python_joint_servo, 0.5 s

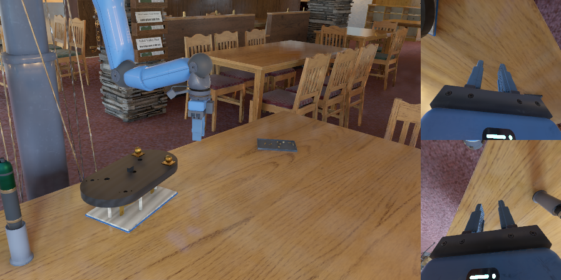R joints 19 5 104 0 -109 21, 440 -342 115, -1 0 -100, 65 76 0, 34. L joints 19 5 104 0 -109 21, 444 339 118, 1 -1 -100, -64 77 -1, 34. Torso joints 724. Base. Camera 1353 -356 573, -71 59 -38, 62 78 3
right.servo_j([0.336, 0.094, 1.809, 0.002, -1.907, 0.364])
right.gripper.move(0.034)
left.servo_j([0.330, 0.096, 1.813, -0.001, -1.907, 0.370])
left.gripper.move(0.034)
torso.move(0.724)
base.move(0.000, 0.000, 0.000)

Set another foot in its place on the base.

right.servo_j([0.332, 0.092, 1.813, 0.001, -1.908, 0.368])
left.servo_j([0.334, 0.097, 1.810, 0.001, -1.906, 0.366])
base.move(0.017, -0.102, 0.070)
